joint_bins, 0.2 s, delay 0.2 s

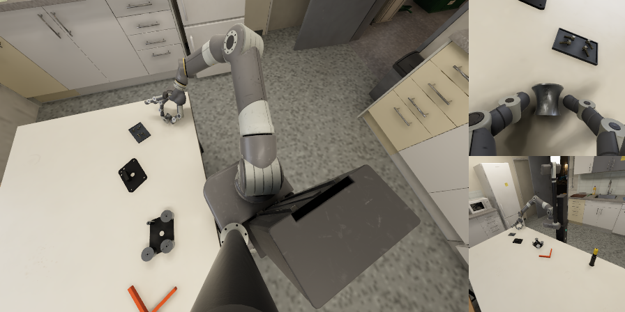R joints 26 65 40 81 -7 66 -57, 643 184 29, -20 71 -68, 89 42 19, 49, tips 0 -38 175, 30 124 158, 0 35 178, -30 124 157. Torso joints 681. Base. Head -30 68. Camera -11 128 765, 32 -19 -93, -50 -87 0

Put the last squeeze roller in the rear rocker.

95 98 101 148 118 95 176 91 128 128 128 128 128 128 128 128 128 128 128 128 128 128 128 128 128 128
